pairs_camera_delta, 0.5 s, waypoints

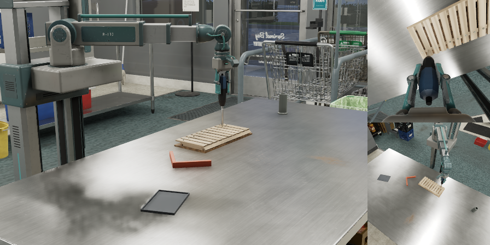R 159 -135 2113, 2 97 25, -86 14 -48, 30. Base. Camera 578, -1 -97 -25

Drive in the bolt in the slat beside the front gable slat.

position x=+0 y=+9 z=+2 grip=-10
